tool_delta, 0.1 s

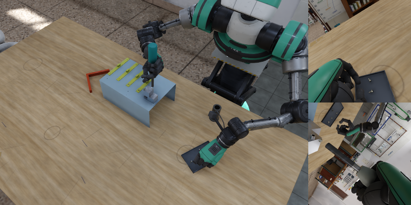R -39 702 674, -46 11 -88, 88 13 -45, 0, tips 15 51 120, 23 45 124, 5 37 118, -10 39 72, -22 38 69. L 188 969 471, -16 97 17, 73 0 68, 3, tips 18 -34 106, 18 -59 108, 7 -44 74, -9 -40 66, -21 -39 60. Base. Camera 1013, -1 78 62, 100 1 0

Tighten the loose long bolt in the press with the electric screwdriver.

R500500500500501500500t514525484i491476485m499495496r500501494l502502491 L500500500500500500501t500500500i500500500m500500500r500500500l500500499 B500500500
